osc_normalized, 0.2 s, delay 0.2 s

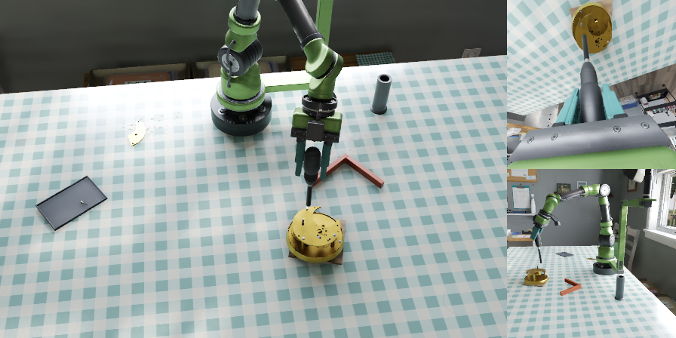R 438 104 1019, 45 -13 -88, 29 96 0, 39. Camera 1229 -98 1974, -64 7 -76, 11 99 0

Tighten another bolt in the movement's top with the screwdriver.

[-0.047, 0.018, -0.014, 0.008, -0.034, 0.216, 0.38]
